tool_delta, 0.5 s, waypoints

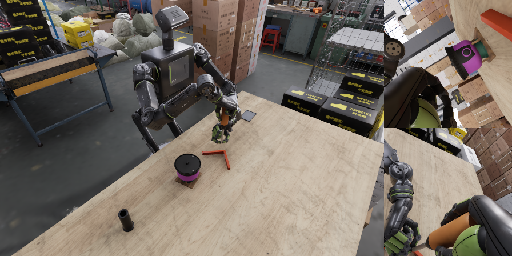R 146 583 776, 1 100 1, 95 -1 31, 28, tips 15 24 124, 24 67 125, 6 67 125, -10 43 56, -21 41 51. L 143 743 771, 4 14 -99, 100 3 5, 0, tips 18 -39 106, 20 -52 108, 6 -45 64, -10 -42 58, -22 -42 52. Base. Camera 884, -1 64 77, 100 1 0

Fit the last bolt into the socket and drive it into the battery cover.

R503504499500501481485t502521494i498489497m500490497r500500500l501499501 L500500500t500497498i500504497m500500500r500500500l501501500 B500500500
